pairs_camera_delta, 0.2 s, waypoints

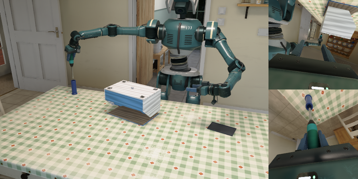R -499 -238 1896, -34 73 59, -64 28 -72, 34. L 349 -10 1481, -71 -8 69, -69 27 -68, 60. Base. Camera 757, 0 -93 -36

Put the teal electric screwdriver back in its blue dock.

R: position x=+1 y=+6 z=+2 grip=-33 | L: position x=+0 y=+0 z=+0 rotation rx=-0.1 ry=+0.1 rz=+0.0 | base forward=+0 left=+0 turn_left=+0.0
